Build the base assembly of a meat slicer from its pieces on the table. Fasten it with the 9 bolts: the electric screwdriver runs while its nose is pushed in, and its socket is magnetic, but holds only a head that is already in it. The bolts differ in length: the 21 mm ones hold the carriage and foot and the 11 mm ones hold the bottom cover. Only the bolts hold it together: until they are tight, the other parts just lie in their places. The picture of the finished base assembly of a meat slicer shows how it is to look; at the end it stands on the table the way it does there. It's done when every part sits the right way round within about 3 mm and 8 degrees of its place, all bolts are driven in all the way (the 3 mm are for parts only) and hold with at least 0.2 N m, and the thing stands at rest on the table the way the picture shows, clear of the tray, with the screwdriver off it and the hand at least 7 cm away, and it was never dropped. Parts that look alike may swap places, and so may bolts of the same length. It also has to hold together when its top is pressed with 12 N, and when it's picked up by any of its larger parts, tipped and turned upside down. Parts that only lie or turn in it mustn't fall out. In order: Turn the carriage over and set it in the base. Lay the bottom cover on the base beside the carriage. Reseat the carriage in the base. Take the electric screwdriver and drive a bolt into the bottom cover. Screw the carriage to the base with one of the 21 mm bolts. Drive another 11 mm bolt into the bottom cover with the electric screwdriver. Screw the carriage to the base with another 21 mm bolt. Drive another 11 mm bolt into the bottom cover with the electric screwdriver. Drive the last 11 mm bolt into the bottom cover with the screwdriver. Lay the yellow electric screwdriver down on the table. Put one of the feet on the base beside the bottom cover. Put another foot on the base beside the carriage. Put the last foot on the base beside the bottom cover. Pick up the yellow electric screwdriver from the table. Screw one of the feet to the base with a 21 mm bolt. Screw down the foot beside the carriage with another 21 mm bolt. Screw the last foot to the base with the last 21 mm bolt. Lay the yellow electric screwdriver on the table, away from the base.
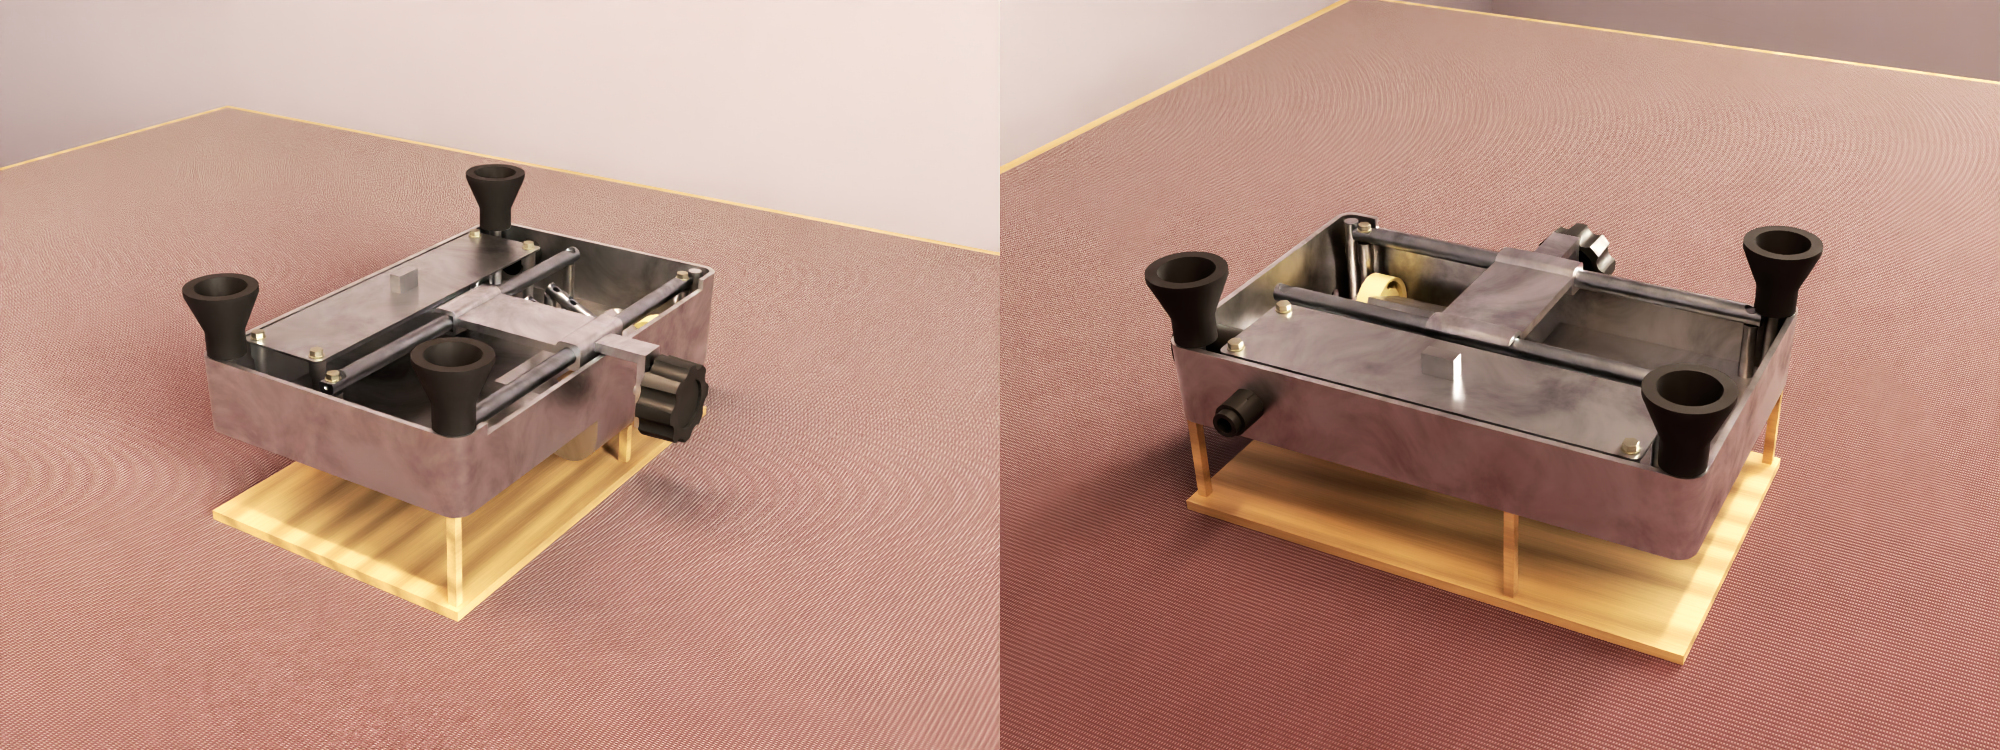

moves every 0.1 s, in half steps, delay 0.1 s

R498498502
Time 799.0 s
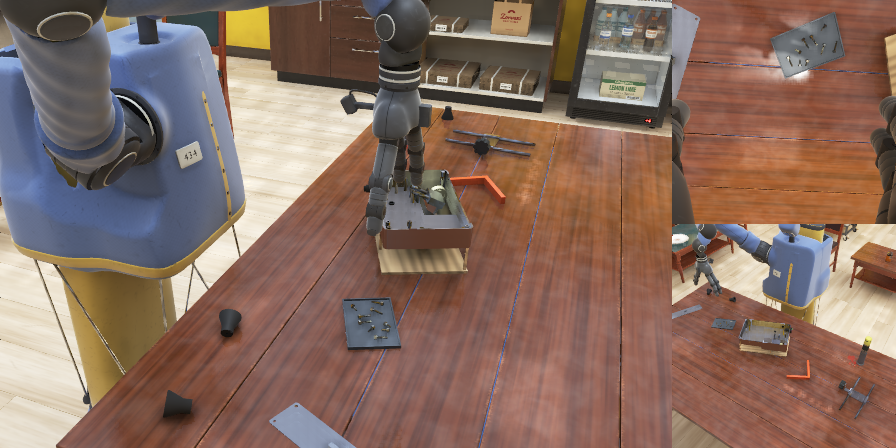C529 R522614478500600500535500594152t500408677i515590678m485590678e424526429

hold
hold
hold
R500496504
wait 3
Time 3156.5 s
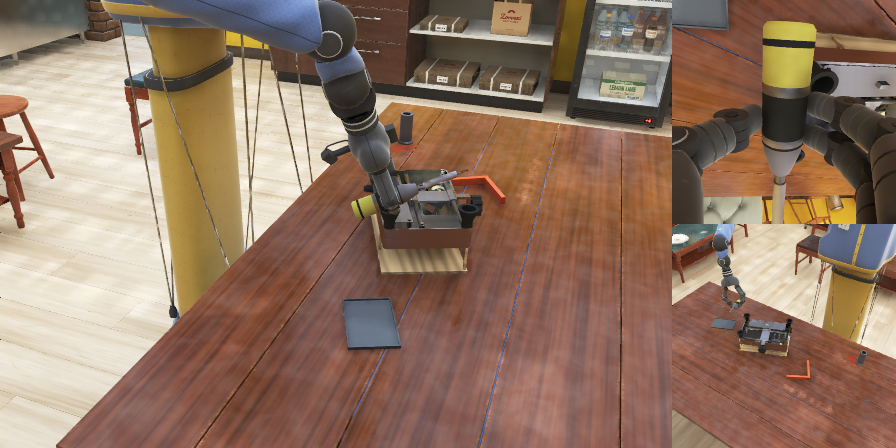C529 R525636524533589532486471595031t500473677i515526677m485526678e395518495

R500476540526526506500i500484494
R500476540526524506500
R500476542528524506500t500521492
R500474540528524508500
R502474536528522508500
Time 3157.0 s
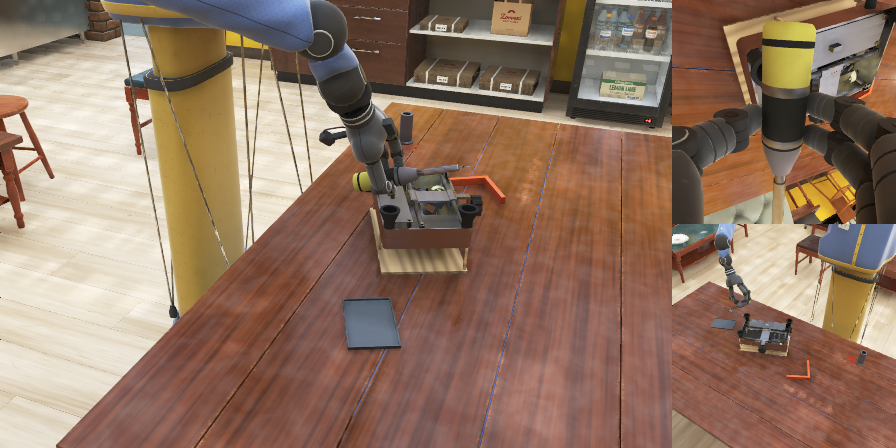C529 R525630535537581545510448585031t500473677i515526677m485526678e393516495

R502476536528520510500
R502478538530520512500
R504478540530520512500
R504478540528518512500
R500476538528518512500
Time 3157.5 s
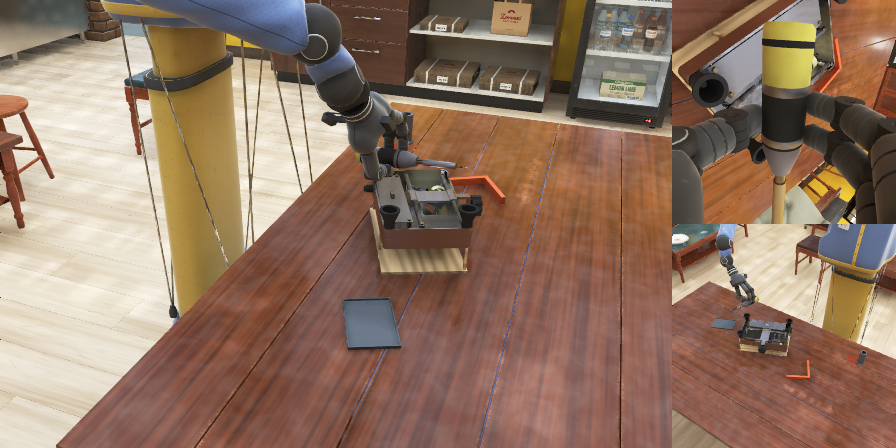C529 R527625545540571558532430564031t500473677i515526677m485526678e392516496

R498476538530520514500
R498478538530520514500
R500478536528518514500
R502478536528516514500
R504480538530516516500
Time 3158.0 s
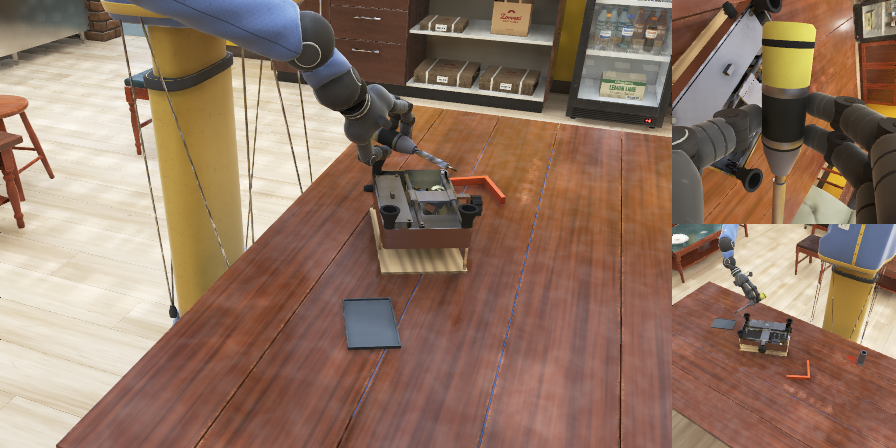C529 R527619555542560568551422537031t500473677i515526677m485526678e391516496

R504482540530514516500
R502482540530512518500i500485495
R502484540530512518500
R502484542530512518500
R500484544530512518500e506510500
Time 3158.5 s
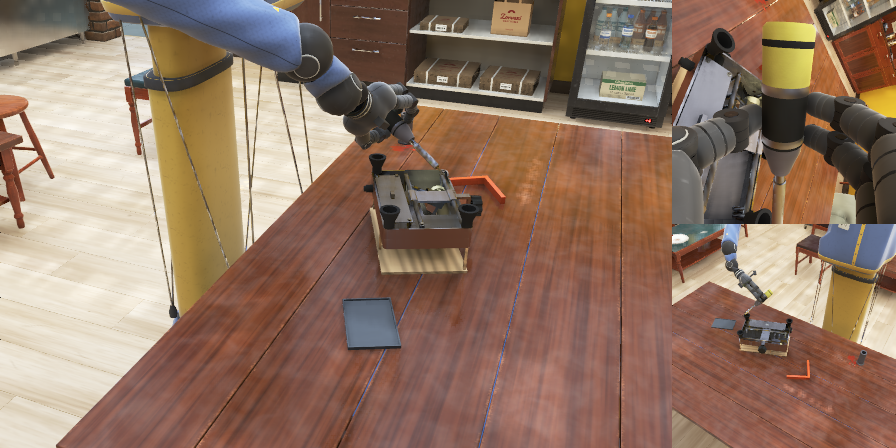C529 R529615565543547577567426507031t500473677i515526677m485526678e392519496

R500484542530512518500
R502482538530512518500
R504484538530512520500
R504484538530510520500
R502488540530506520500
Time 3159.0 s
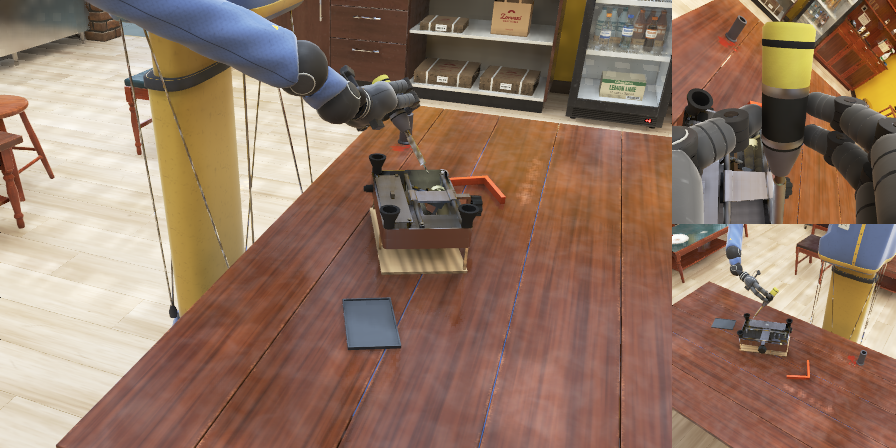C529 R530611575545532584578441480031t500473677i515526677m485526678e393523496

R502488540530504520500
R502488540530504522500
R502486542530504522500
R502486542530504522500
R500488540530502522500
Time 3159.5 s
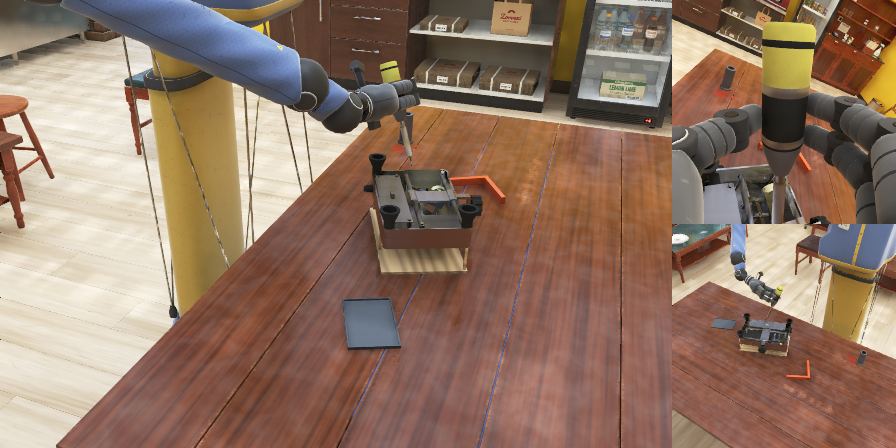C529 R531608586544516588587466463031t500473677i515526677m485526678e395530497

R500488538528502520500
R502488538528502520500
R500494536526504518500
R492508530518502512500
R486518522510502508500
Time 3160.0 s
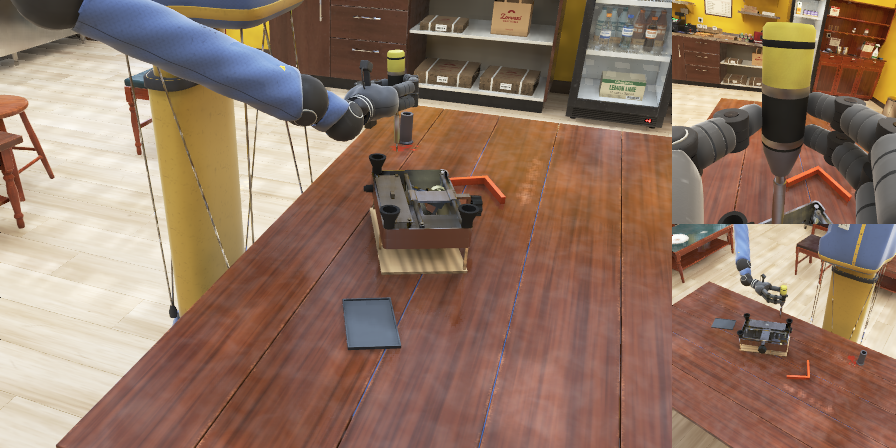C529 R532605595544501590590495456031t500473677i515526677m485526678e396540499

R484524514
R484522510502500500500
R490510506
hold
hold
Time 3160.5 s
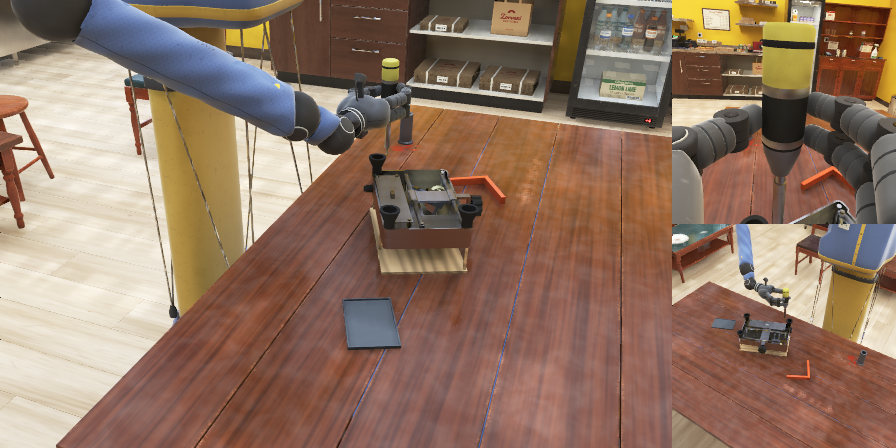C529 R529611598545498589589500455031t500473677i515526677m485526678e396543500

hold
hold
hold
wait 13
Ri500485496
hold
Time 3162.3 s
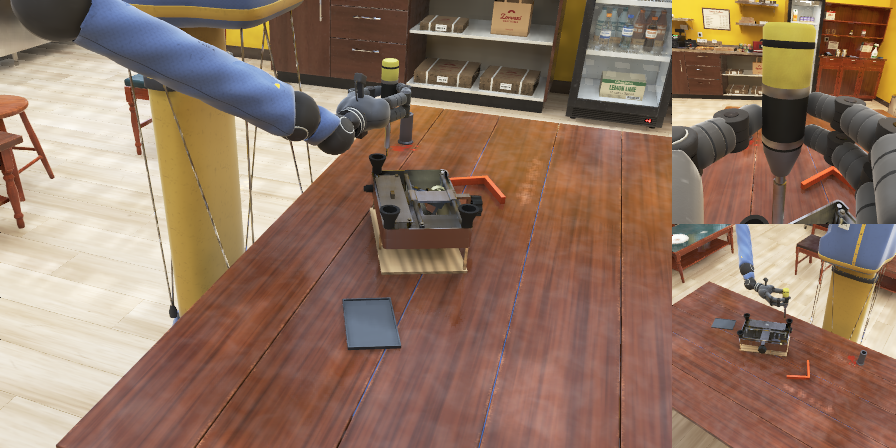C529 R529611598545498589589500455031t500473677i515526677m485526678e396543500

hold
Rt500521492i500485495
hold
hold
hold
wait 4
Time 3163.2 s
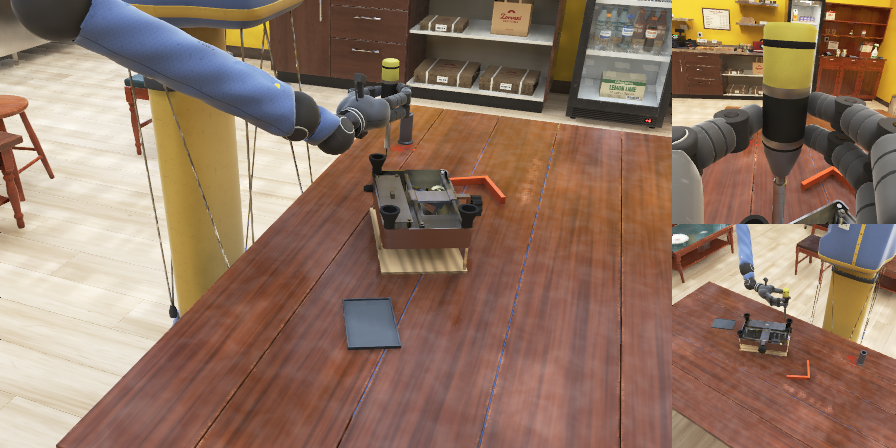C529 R529611598545498589589500455031t500473676i515526677m485526678e396543500

hold
hold
hold
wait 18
R494498510
R482502528498500500500
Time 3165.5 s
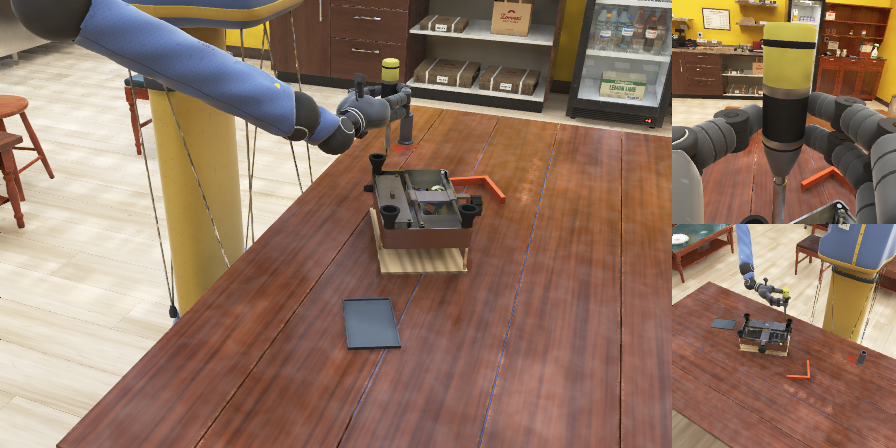C529 R529611598545498589589500455031t500473676i515526677m485526678e396543500

R476508540
R480516534
R490524522
R498530510e510516504
R500530506
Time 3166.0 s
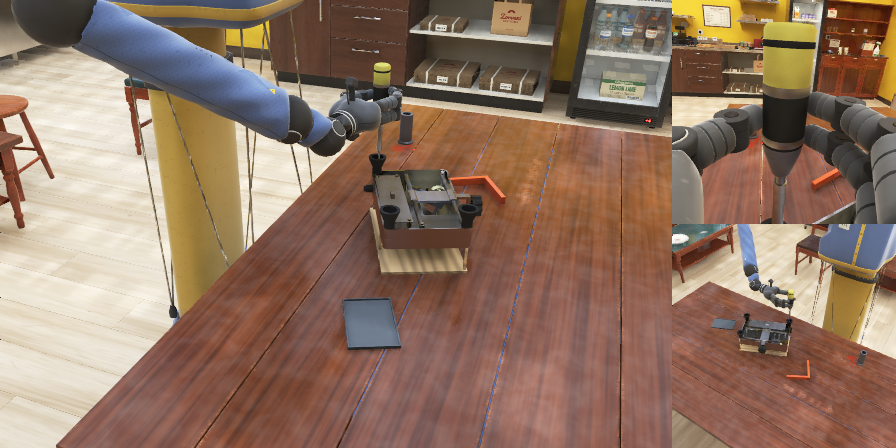C529 R525616605545499589589499455031t500473676i515526677m485526678e395546501

R500520504
R498510504
R496502502
hold
hold
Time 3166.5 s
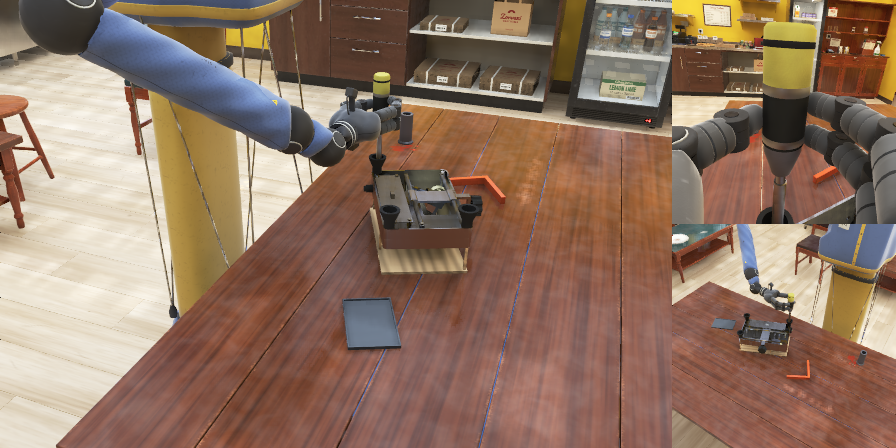C529 R524621605545499589589499455031t500473676i515526677m485526678e397549502

R500496504
hold
hold
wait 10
R496496504
R494496504
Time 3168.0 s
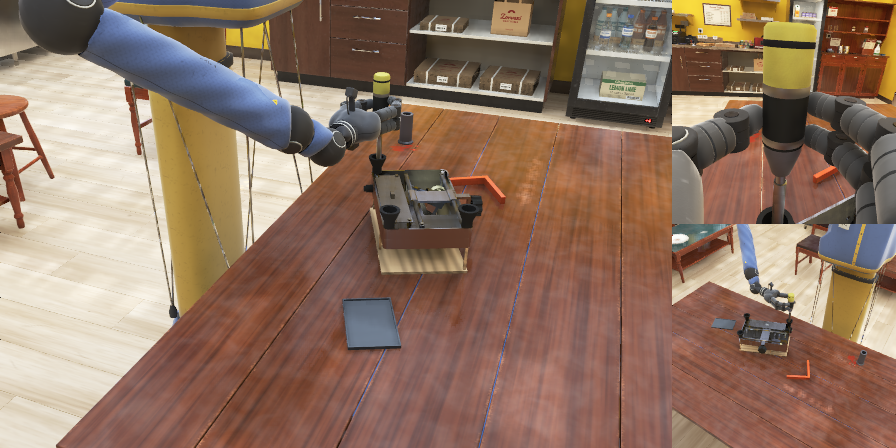C529 R525621605545499589589499455031t500473676i515526677m485526678e397549502

hold
hold
hold
Ri500485496
hold
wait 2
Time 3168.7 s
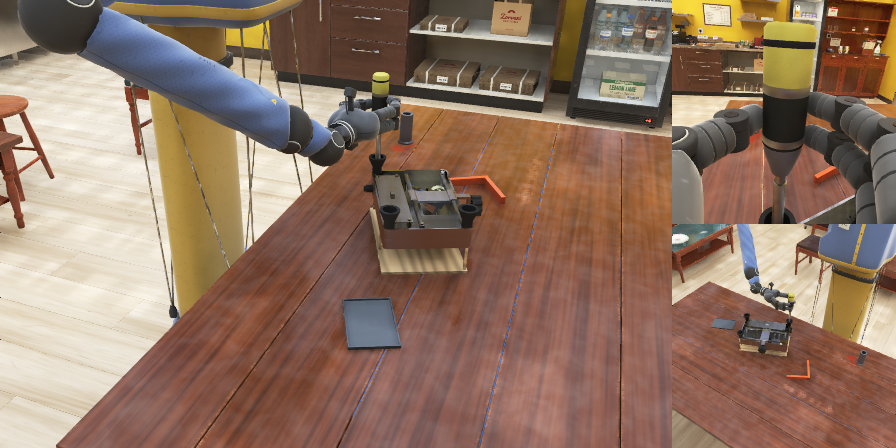C529 R524621606545499589589499455031t500473676i515527678m485526678e397548502

hold
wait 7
R498498502
R498502502
R498506504
R498510504
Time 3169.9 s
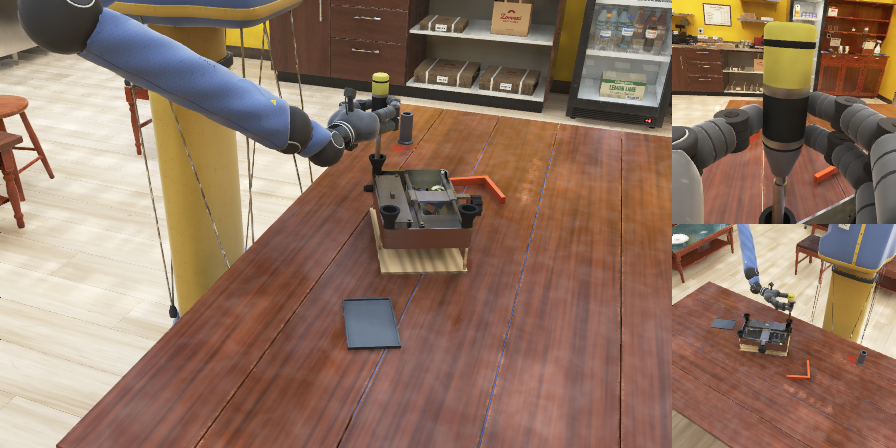C529 R524621605545499589589499455031t500473676i515527678m485526678e397549502

R498496502i500485495
hold
Rt500521492
hold
hold
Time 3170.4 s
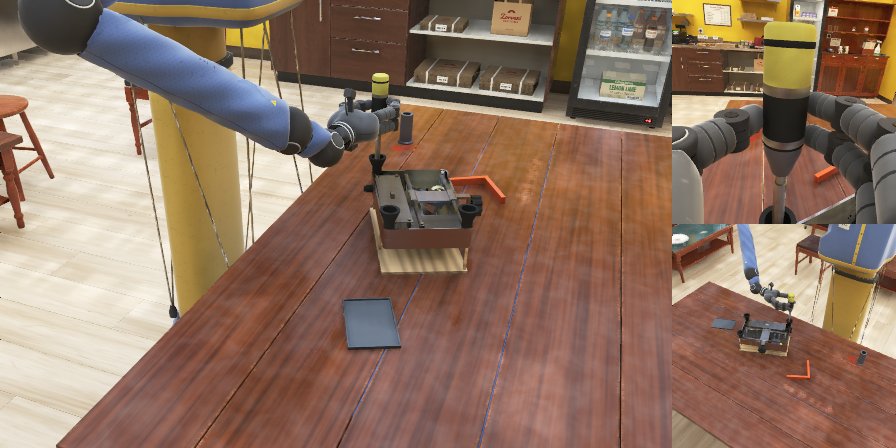C529 R524621606545499589589499455031t500473676i515527678m485527678e397549502

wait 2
R500494502
R500492502
R498490502
R498492504
hold
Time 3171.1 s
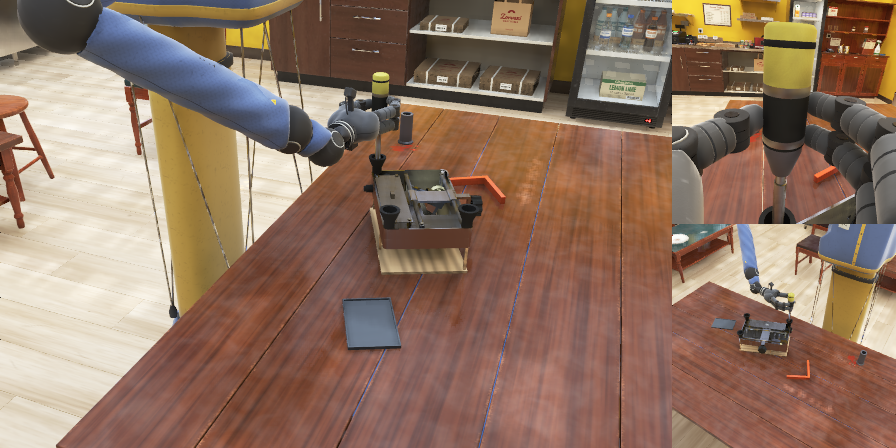C529 R524621605545499589589500455031t500473676i515527678m485527678e396548502

hold
hold
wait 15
R500496506
hold
hold
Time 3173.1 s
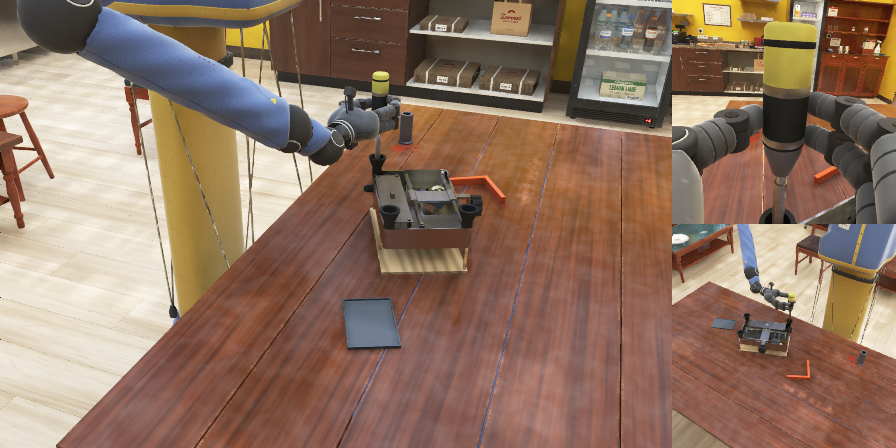C529 R524620606545499589589499455031t500473676i515527678m485527678e396548502

hold
hold
hold
hold
hold
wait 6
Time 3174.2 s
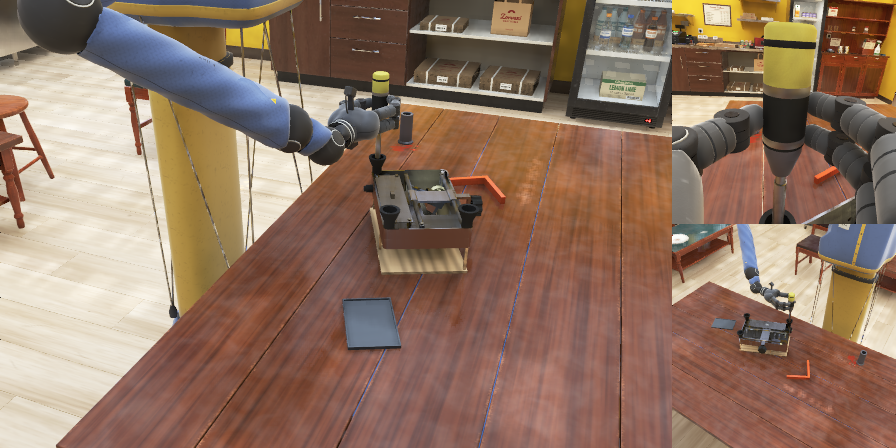C529 R524620606545499589589499455031t500473676i515527678m485527678e397548502

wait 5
R498498504
R498500504
R498506502
R500510502
R500512504
R498490502
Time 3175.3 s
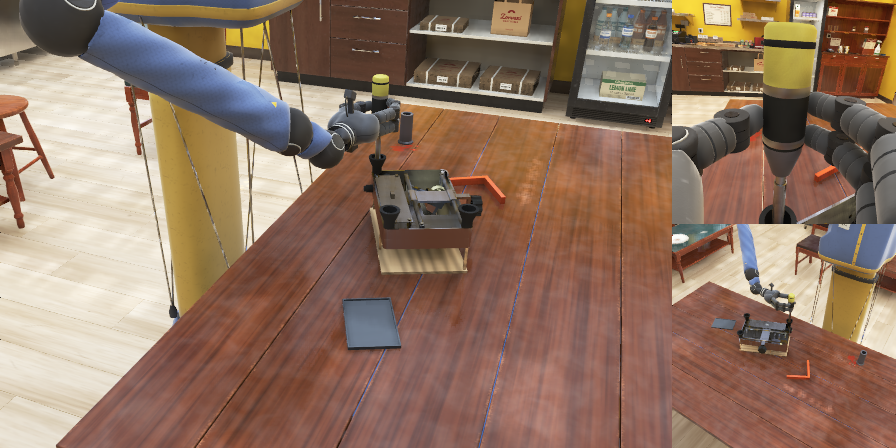C529 R524622606545499589589499455031t500473676i515527678m485527678e397550502

R498484502
hold
hold
hold
hold
hold
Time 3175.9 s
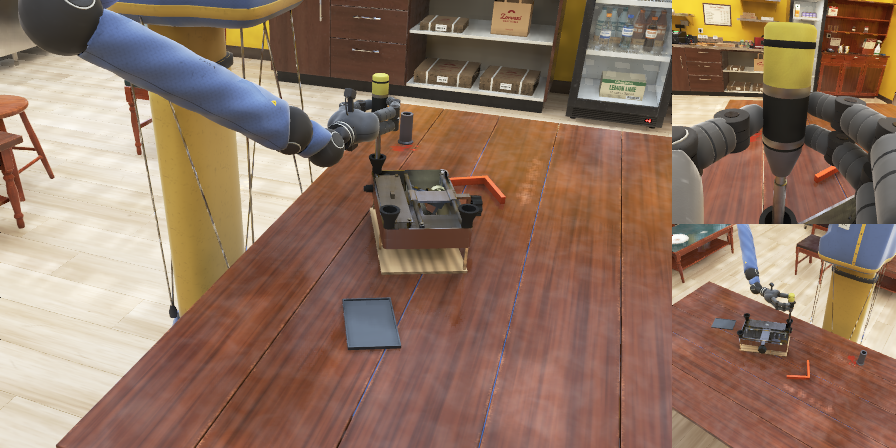C529 R524621606545499589589500455031t500473676i515527678m485527678e397549502

hold
R498502504
R498506504
R498508502
R498508502e498512498
hold
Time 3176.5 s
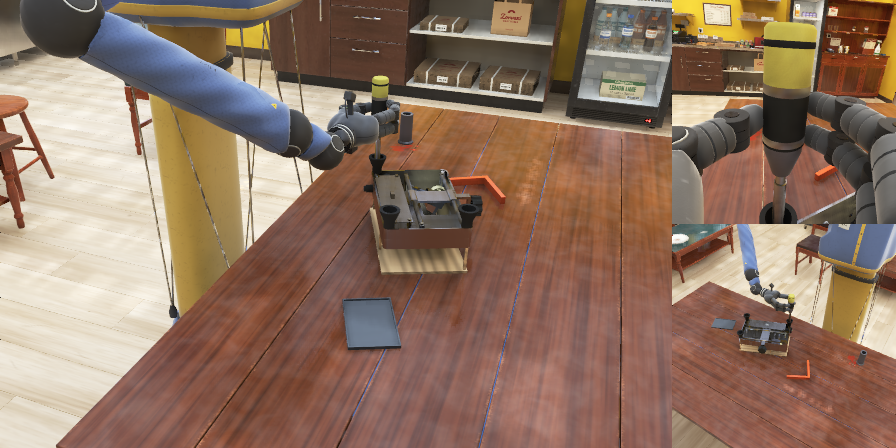C529 R524623606545499589589499455031t500473676i515527678m485527678e397550502

hold
hold
hold
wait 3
R500496502
R502496500
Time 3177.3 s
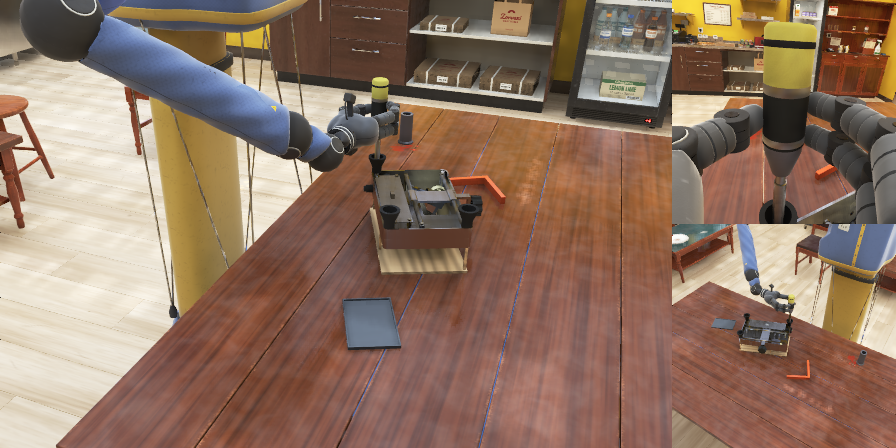C529 R524624606545499589589499455031t500473676i515527678m485527678e397551502

hold
hold
R500496502
hold
hold
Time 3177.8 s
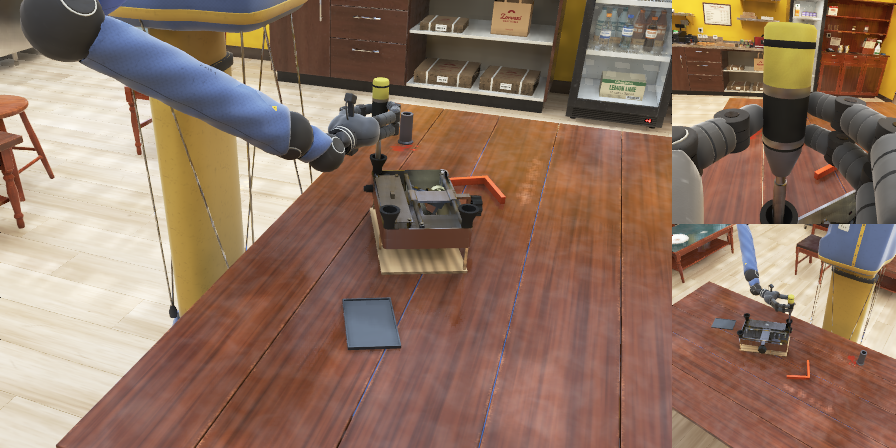C529 R524624606545499589589500455031t500473676i515527678m485527678e397551502

hold
hold
hold
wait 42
R498498502
R496498502
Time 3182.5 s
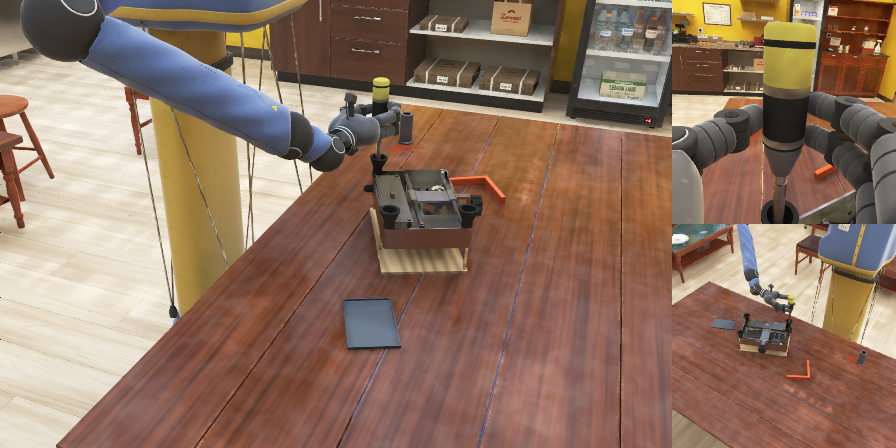C529 R524624605545499589589500455031t500473676i515527678m485527678e397551502

hold
R498496502
hold
hold
hold
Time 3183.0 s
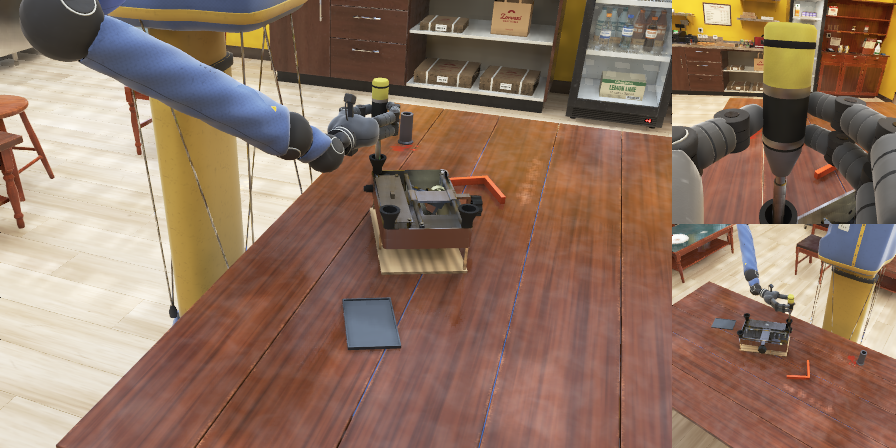C529 R524624605545499589589499455031t500473676i515527678m485527678e397551502

hold
hold
hold
hold
hold
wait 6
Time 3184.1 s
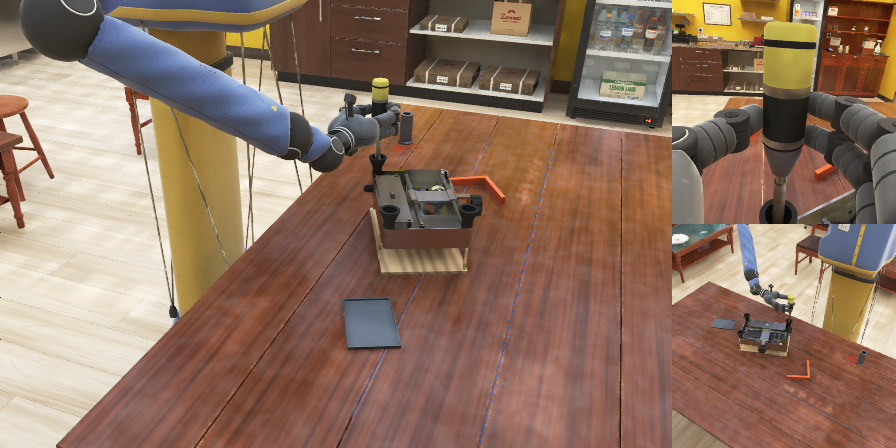C529 R524624605545499589589500455031t500473676i515527678m485527678e397551502

hold
hold
hold
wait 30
R498500502
R498504502
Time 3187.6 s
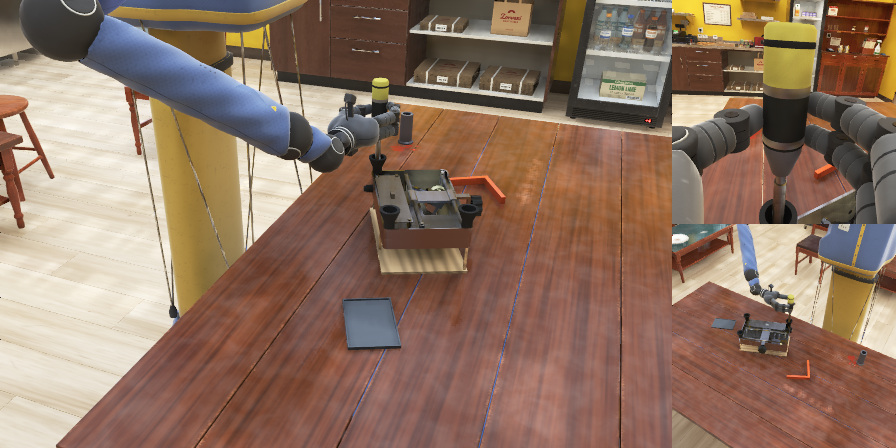C529 R524624605545499589589499455031t500473676i515527678m485527678e397551502

R500506504
R500504504
R498496502
hold
hold
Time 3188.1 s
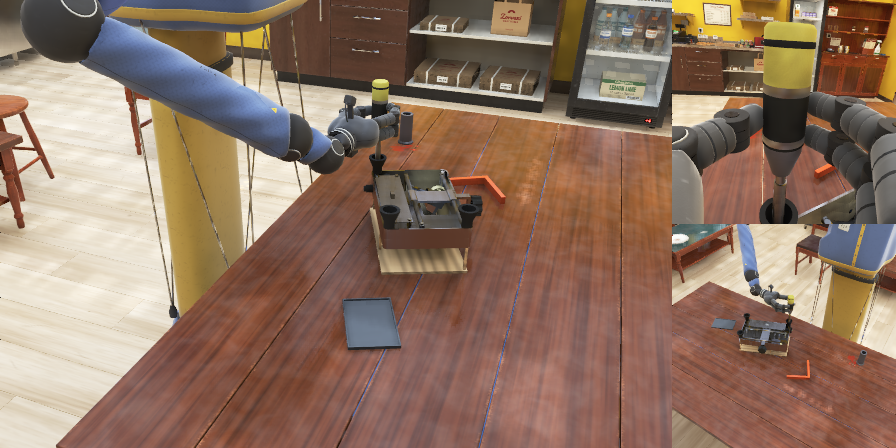C529 R524625605545499589589499455031t500473676i515527678m485527678e397552502

hold
hold
hold
hold
hold
hold
hold
hold
hold
hold
hold
hold
hold
hold
hold
hold
hold
hold
hold
hold
hold
hold
hold
hold
hold
hold
hold
hold
hold
Rm500483494
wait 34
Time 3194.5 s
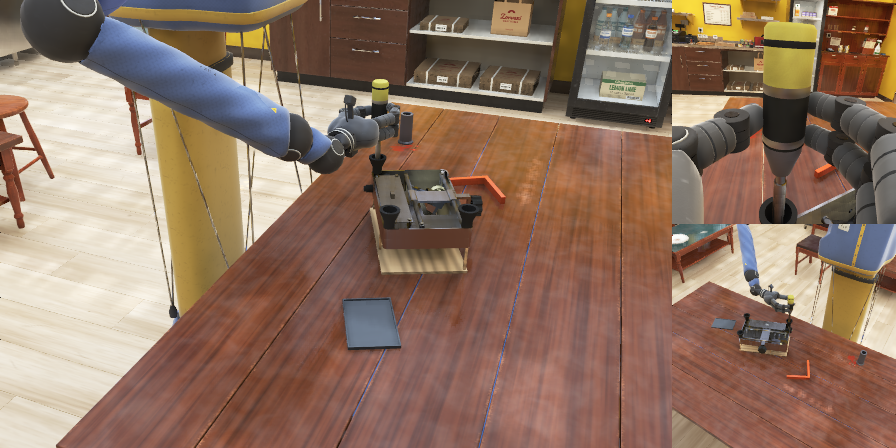C529 R524625605545499589589499455031t500473676i515527678m485527678e397552502

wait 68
Rt500520492
R498502502
R500508504
R500508504
hold
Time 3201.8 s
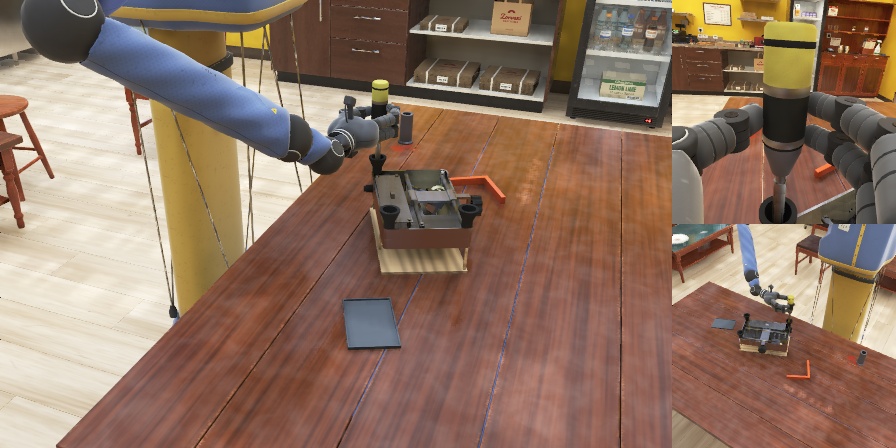C529 R524625605545499589589499455031t500473676i515527678m485527678e397552502

hold
R498502502
Rt500521492
hold
hold
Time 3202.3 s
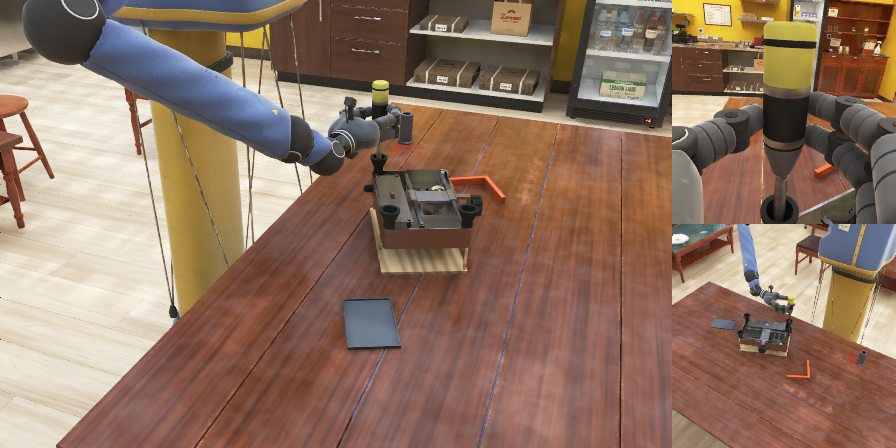C529 R524625605545498589589499455030t500474676i515527678m485527678e397553503

hold
hold
hold
R498500502
R498498502
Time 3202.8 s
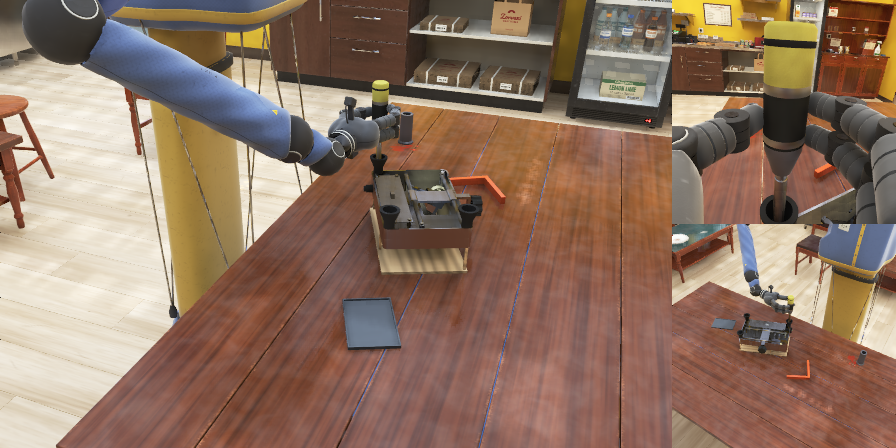C529 R524625605545498590590499455030t500474676i515527678m485527678e397553502

hold
hold
hold
hold
hold
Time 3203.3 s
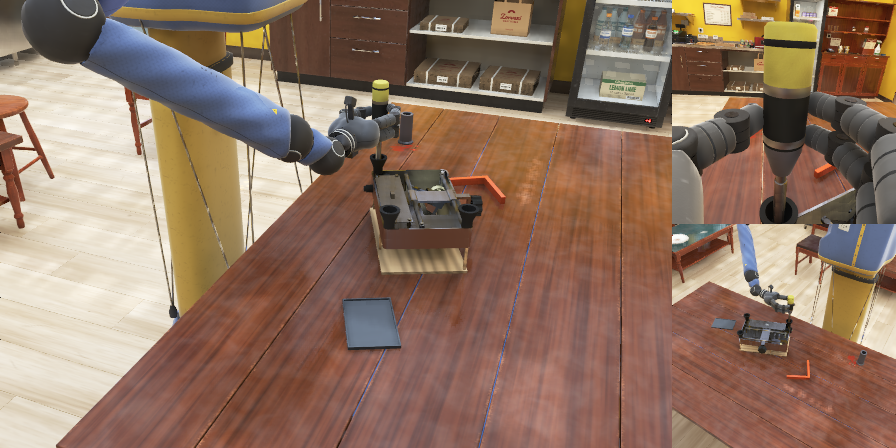C529 R524625605545499589589499455030t500474676i515527678m485527678e397552502

hold
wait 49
R498496502
R498490502
R498488502
hold
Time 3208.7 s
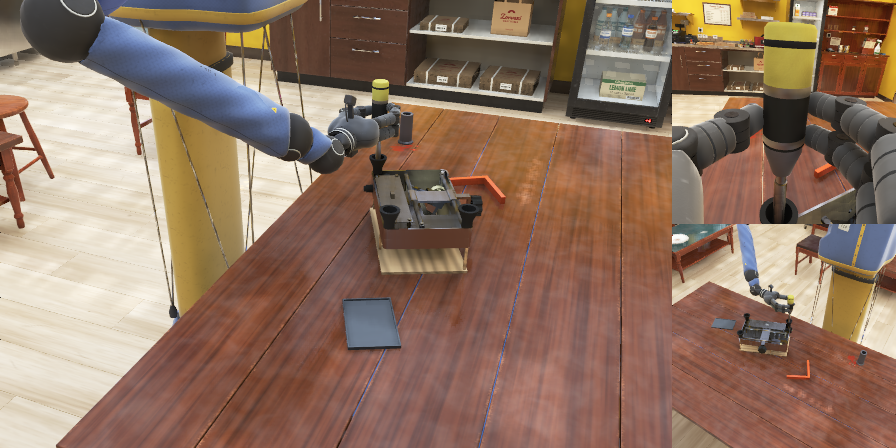C529 R524624605545499589589500455030t500474676i515527678m485527678e397552502

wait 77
Rm500483495
hold
hold
hold
hold
hold
hold
hold
hold
hold
hold
hold
hold
hold
hold
hold
hold
hold
hold
hold
hold
hold
hold
hold
hold
hold
hold
hold
hold
hold
hold
hold
hold
hold
hold
hold
hold
hold
hold
hold
hold
hold
hold
hold
hold
hold
hold
hold
hold
hold
hold
hold
hold
hold
hold
hold
hold
hold
hold
hold
hold
hold
hold
hold
hold
hold
hold
hold
hold
hold
hold
R496496504
hold
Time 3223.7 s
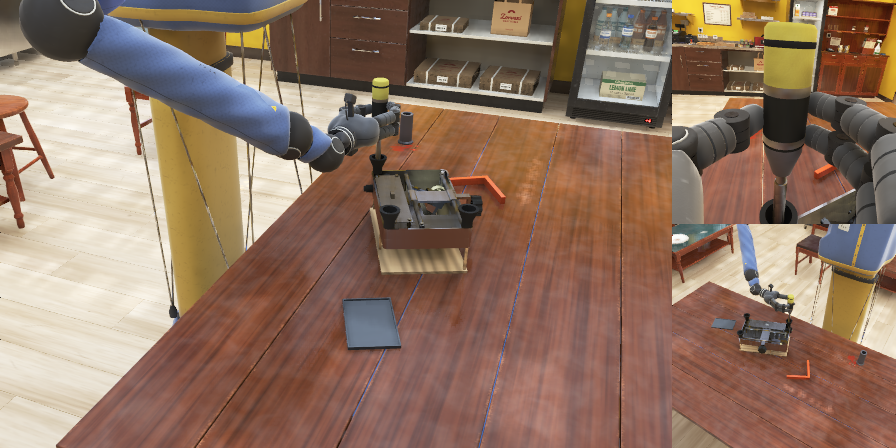C529 R524624605545499589589499455031t500474676i515527678m485527678e396551502

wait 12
Rm500483494
hold
hold
hold
hold
hold
hold
hold
hold
hold
hold
R496496502
hold
hold
hold
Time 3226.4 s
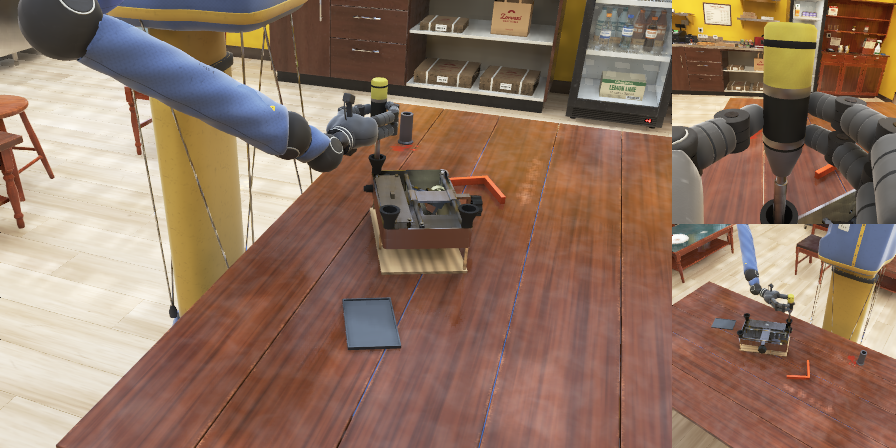C529 R523624605545499589589499455030t500474676i515527678m485527678e396551502

hold
hold
hold
hold
hold
hold
hold
hold
hold
hold
hold
hold
hold
hold
hold
hold
hold
hold
hold
hold
hold
hold
hold
hold
hold
R500496504
hold
R500496504
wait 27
R500496502
hold
hold
hold
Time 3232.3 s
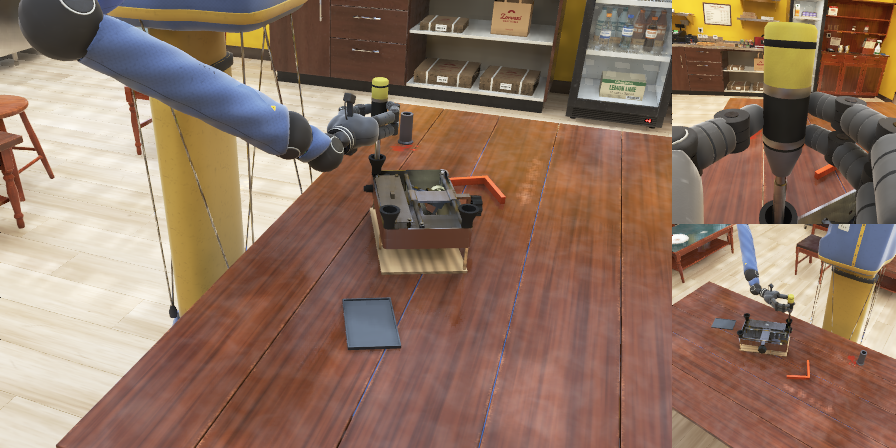C529 R524624605545499589589500455030t500474676i515527678m485527678e396551502

hold
hold
hold
Rm500483495
hold
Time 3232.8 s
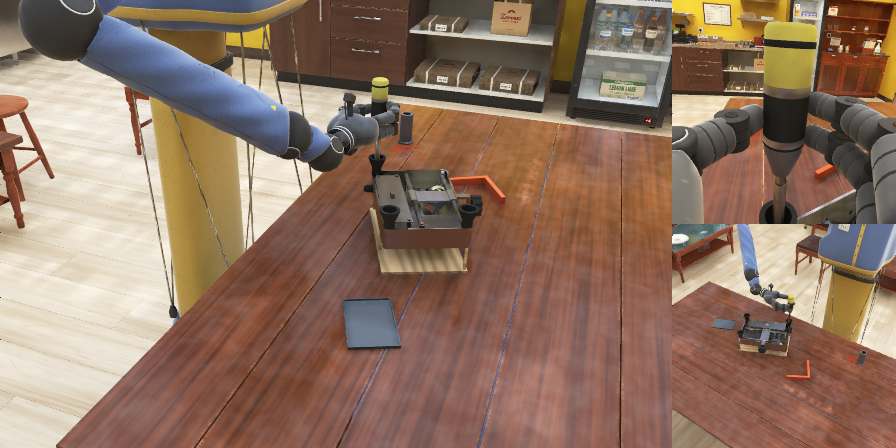C529 R524624605545499589589500455030t500474676i515527678m485527678e396551502

hold
hold
hold
hold
hold
hold
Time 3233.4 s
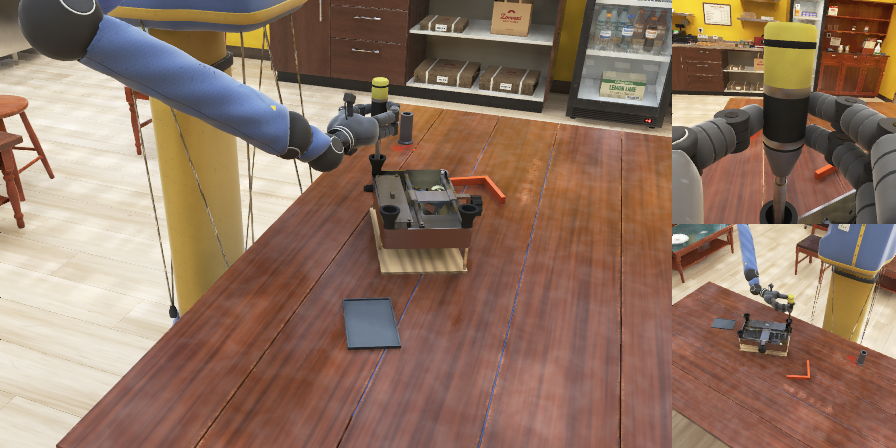C529 R524624605545499589589500455030t500474676i515527678m485527678e396551502

hold
hold
hold
hold
hold
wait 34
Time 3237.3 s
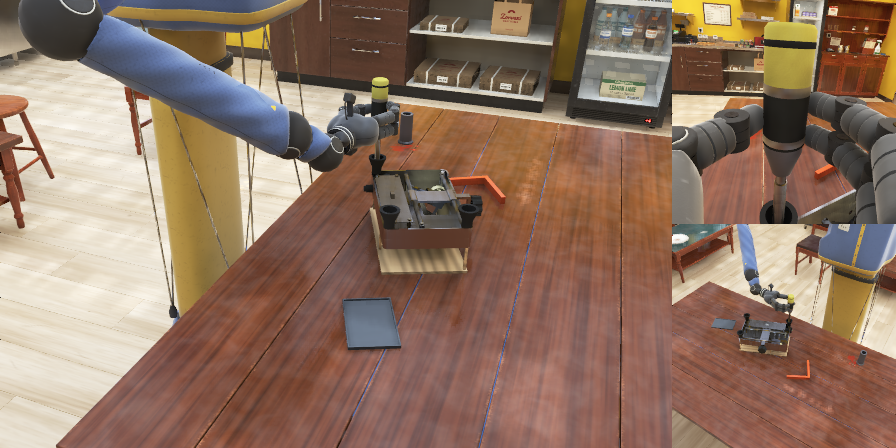C529 R524624605545499589589500455030t500474676i515527678m485527678e396551502

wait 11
R500498502
R500502502
R498508504
R498508504
R498506502
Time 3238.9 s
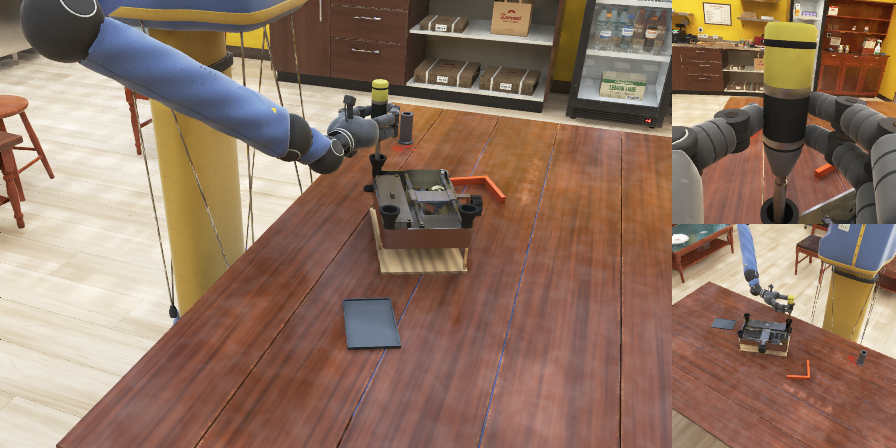C529 R524625605545499589589499455031t500474676i515527678m485527678e397552502

R498496502
hold
hold
hold
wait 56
R498502504
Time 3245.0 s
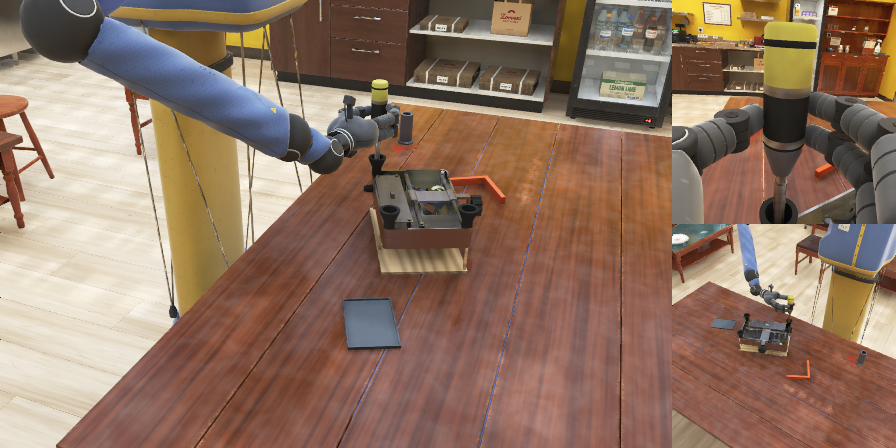C529 R524625605545499589589499455031t500474676i515527678m485527678e396552502

R496508504
R496510504
hold
hold
hold
